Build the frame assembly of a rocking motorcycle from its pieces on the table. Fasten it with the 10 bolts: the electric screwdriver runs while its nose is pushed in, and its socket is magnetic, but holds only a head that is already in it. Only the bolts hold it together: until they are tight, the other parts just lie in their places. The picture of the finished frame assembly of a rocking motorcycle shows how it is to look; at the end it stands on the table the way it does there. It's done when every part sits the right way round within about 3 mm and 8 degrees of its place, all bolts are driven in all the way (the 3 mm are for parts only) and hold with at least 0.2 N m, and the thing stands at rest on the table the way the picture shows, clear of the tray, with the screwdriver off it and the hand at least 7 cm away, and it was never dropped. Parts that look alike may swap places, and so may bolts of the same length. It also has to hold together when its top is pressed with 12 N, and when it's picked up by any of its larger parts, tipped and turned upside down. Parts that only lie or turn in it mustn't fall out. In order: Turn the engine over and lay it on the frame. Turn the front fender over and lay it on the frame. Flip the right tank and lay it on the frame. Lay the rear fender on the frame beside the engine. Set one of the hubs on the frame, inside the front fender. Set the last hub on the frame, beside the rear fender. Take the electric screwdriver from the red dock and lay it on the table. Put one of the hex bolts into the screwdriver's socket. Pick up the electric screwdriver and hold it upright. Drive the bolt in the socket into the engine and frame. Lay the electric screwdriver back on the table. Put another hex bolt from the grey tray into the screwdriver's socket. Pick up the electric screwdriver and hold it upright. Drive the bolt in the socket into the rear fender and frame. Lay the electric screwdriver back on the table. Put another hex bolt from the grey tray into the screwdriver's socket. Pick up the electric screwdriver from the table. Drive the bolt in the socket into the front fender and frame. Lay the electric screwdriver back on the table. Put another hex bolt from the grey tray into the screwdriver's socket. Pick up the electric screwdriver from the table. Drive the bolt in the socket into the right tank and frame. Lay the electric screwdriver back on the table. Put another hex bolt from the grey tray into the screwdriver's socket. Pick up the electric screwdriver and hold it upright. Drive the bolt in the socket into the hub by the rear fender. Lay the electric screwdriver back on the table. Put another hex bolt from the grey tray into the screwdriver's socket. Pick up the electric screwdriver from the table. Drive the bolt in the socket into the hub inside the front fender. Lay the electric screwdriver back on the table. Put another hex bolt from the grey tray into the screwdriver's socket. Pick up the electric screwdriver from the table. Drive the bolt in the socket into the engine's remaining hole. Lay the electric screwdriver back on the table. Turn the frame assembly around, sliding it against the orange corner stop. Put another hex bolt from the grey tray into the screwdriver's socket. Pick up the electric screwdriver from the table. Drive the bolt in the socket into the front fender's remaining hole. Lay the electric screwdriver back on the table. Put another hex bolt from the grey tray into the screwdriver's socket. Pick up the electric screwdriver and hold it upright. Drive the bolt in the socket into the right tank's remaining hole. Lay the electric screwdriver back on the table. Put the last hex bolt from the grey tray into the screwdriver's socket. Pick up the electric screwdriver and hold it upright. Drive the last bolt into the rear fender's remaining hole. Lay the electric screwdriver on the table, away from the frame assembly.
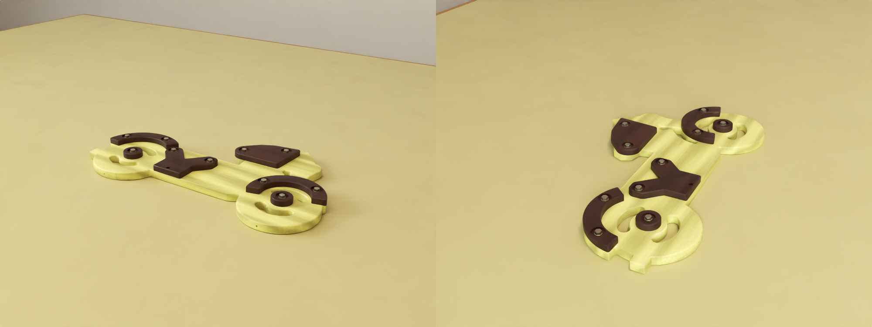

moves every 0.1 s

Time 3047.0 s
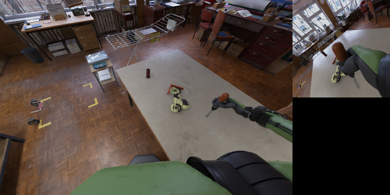C554 R612628334411542519527513595002t515546622i523563623m506562623r489545558e628566246 E495554

R504500498
R501499500
hold
hold
hold
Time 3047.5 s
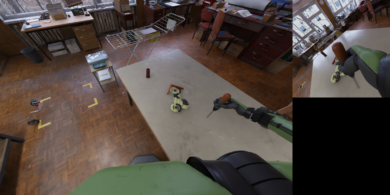C554 R614628333411541519527514595002t515546622i523563623m506562623r489545558e628566245 E495554

hold
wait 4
R503499504502502499500
R507498509505505497500
R511498515508507495500
R514499520510510494500
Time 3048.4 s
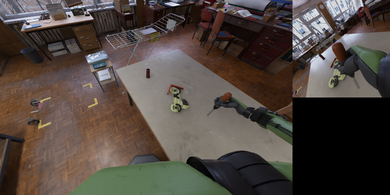C554 R617628337414543527533507594002t515546622i523563623m506562623r489545558e627569244 E495554

R515501523512512494500
R515502525512513494500
R514502527511514494500
R512503528510515494500
R508505530510515495500
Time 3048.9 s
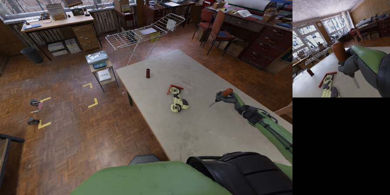C554 R625629351428543555554484583002t515546622i523563623m506562623r489545558e622583244 E495554

R505507533509516495500
R498508539508517496500
R491509544506517497500
R482508546504516498500
R475506546502513499500
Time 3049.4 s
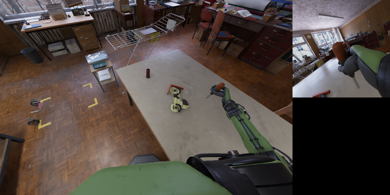C554 R623634371450538578573471561002t515546622i523563623m506562623r489545558e609603254 E495554

R468502545500511501500m499492496
R464499543499509502500
R461497541498507502500
R461497538497505502500
R461497536495504503500
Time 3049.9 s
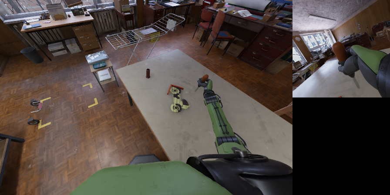C554 R605635393460538583583475551002t515546622i523563623m506562623r489545558e590614271 E495554

R461497535494504503500r500499499
R460497535493502503500
R458497535493501503500
R459499531493500503500
R462502526494498503500
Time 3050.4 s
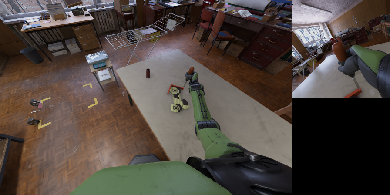C554 R584635411460546580585487550002t515546622i523563623m506562623r489545558e573613289 E495554

R472506517496498502500t498518491
R484511509
R494510503499499500500
Rt498517492
hold
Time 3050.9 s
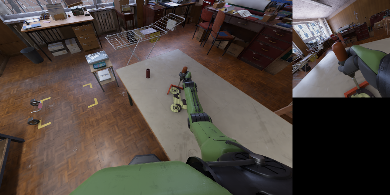C554 R576639416457548577584490553002t515546622i523563623m506562623r489545558e566610295 E495554

hold
hold
hold
hold
hold
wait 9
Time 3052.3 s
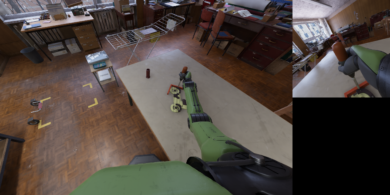C554 R576639416457548577584490553002t515546622i523563623m506562623r489545558e566610295 E495554

hold
hold
hold
hold
hold
hold
Rt497517492
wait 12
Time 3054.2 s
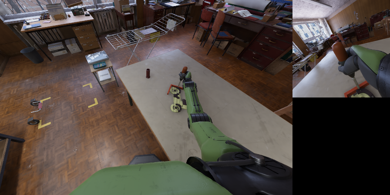C554 R576639416457548577584490553002t515546622i523563623m506562623r489545558e566610295 E495554

R499501499
R499505498
R499506498
hold
R500500499
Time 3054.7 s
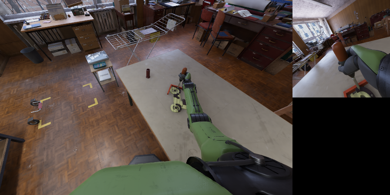C554 R576641416457548577584491553002t515546622i523563623m506562623r489545558e566610295 E495554

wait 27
Ri500496499
hold
hold
hold
hold
R500499498
hold
R500500499
R499501500
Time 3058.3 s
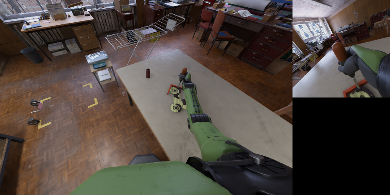C554 R576641416457548577584491553002t515546622i524563623m506562623r489545558e566611295 E495554

R499502500
hold
hold
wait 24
R500501499
R500503499
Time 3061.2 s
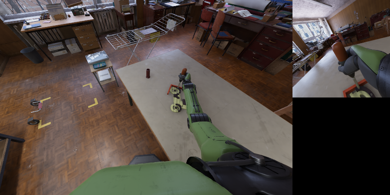C554 R576642416457548577584491553002t515546622i524563623m506562623r489545558e566610295 E495554

R500505500
R500506500
R500508499499500500500
R500509499
R500508500499500500500
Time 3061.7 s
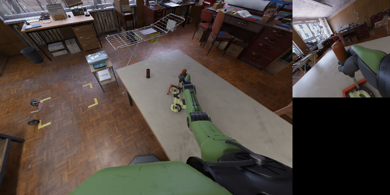C554 R576644416457548577584490553001t515546622i524563623m506562623r489545557e566610297 E495554

R500509499
R500509499
R500509499
R500510499t496516492
hold
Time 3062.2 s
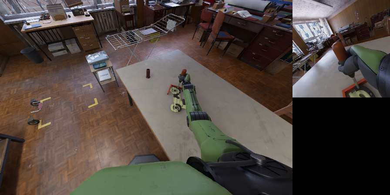C554 R576645417457548577584490553001t515546622i524563623m506562623r489545557e565609298 E495554

R500511499
hold
hold
R500512498r500499499
hold
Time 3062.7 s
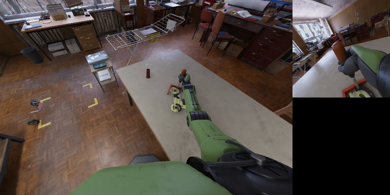C554 R576645417457548577584489554001t515546622i524563623m506562623r489545557e565609298 E495554

hold
R500512499
R500513499
hold
hold
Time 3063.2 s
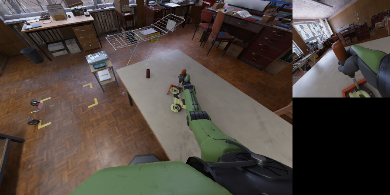C554 R576645417457548577584489554001t516546622i524563623m506561623r489545557e565609298 E495554

hold
hold
hold
hold
hold
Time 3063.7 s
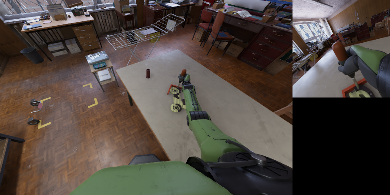C554 R576645417457548577584489554001t516546622i524563623m506562623r489545557e565609298 E495554

hold
hold
hold
hold
hold
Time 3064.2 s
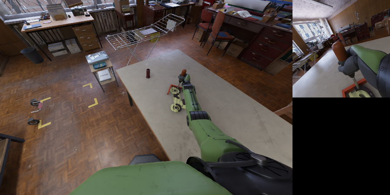C554 R576645417457548577584489554001t516546622i524563623m506562623r489545557e565609298 E495554

hold
R500512498
hold
hold
Rt495516492
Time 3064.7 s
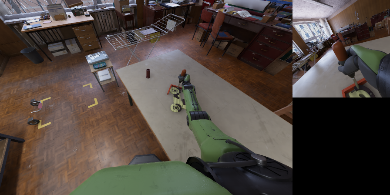C554 R576645417457548577584489554001t516546622i524563623m506562623r489545557e565609298 E495554

R500512499
hold
R499512498
hold
R500512498
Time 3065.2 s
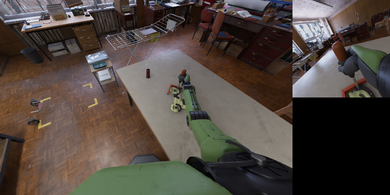C554 R576646417457548577584489554001t516546622i524563623m506561623r489545557e565609298 E495554

hold
R500512499
hold
R500513498
hold
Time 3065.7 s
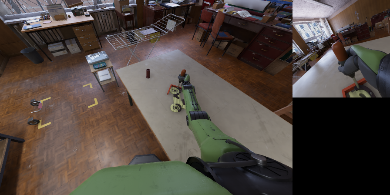C554 R576646417457548576584489554002t515546622i524563623m506561623r489545557e565609298 E495554

Rt496515493i499496499
R501512499t495516493
hold
Rt496517492
hold
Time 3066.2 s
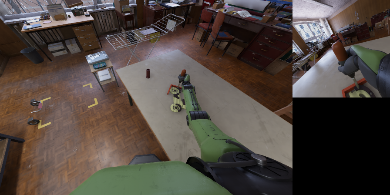C554 R576646417457548577584489554002t515545622i524563623m506561623r489545557e565609299 E495554

hold
hold
hold
hold
hold
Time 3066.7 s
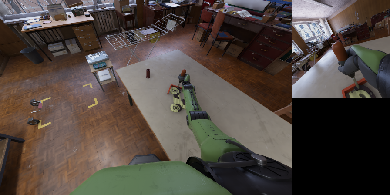C554 R576646417457548577584489554002t515546622i524563623m506561623r489545557e565609299 E495554

R500513498
hold
Rt495516492
R500512498
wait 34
R500511499
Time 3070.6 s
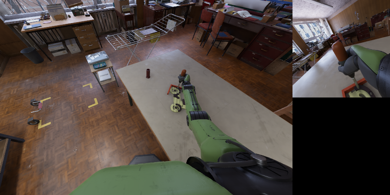C554 R576646417457548577584489554001t515546622i524563623m506561623r489545557e565609298 E495554

R501509500
R501508500498501502500
R501507500
R499506499498500500500
R496507499499499497500
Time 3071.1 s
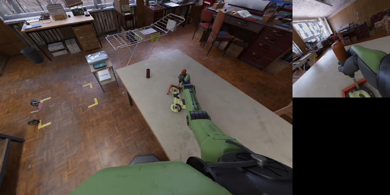C554 R576645417457549576584490553002t515546622i523563623m506561623r489545557e565608298 E495554

R494508499499498496500t495517492
R494507498499497496500
R493507498499497495500t495516493
R493508498499497495500
R493508498499497495500t495517492
